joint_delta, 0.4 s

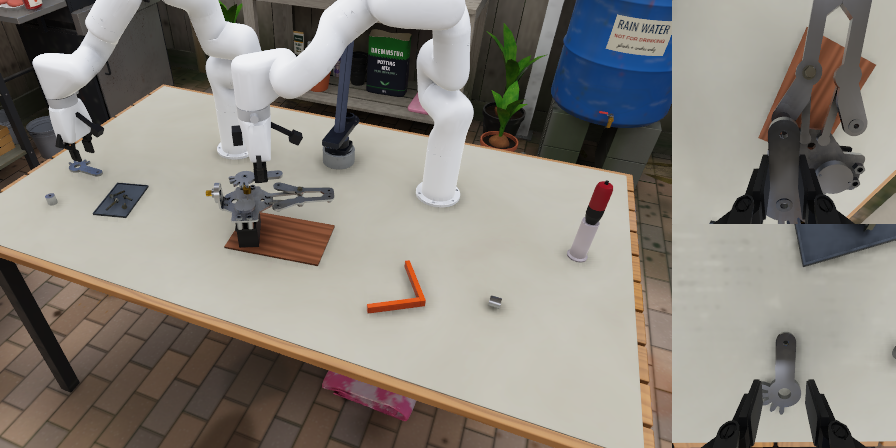R joints 4 20 -56 130 26 43 -160, 338 -685 76, 0 2 -100, 100 -2 0, 44. L joints 51 9 2 116 -1 56 -6, 362 -67 173, 0 1 -100, 86 52 0, 27. Camera 1285 499 881, -72 -28 -64, -37 93 0

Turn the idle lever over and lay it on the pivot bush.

R502501500507500483500500 L500499500500501500499473
